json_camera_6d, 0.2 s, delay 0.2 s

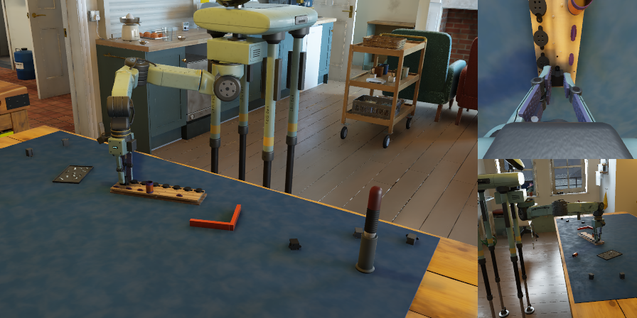R -392 59 1599, -3 93 37, -25 35 -90, 20. Base. Camera 707, 2 -93 -37
{"arm": {"position": [-0.392, 0.059, 1.599], "rotation": [0.968, 0.118, -0.222, -0.250, 0.353, -0.902], "gripper": 0.020}, "base": [0.000, 0.000, 0.000]}

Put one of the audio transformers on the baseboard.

{"arm": {"position": [-0.392, 0.062, 1.602], "rotation": [0.968, 0.118, -0.222, -0.250, 0.353, -0.902], "gripper": 0.011}, "base": [0.000, 0.000, 0.000]}
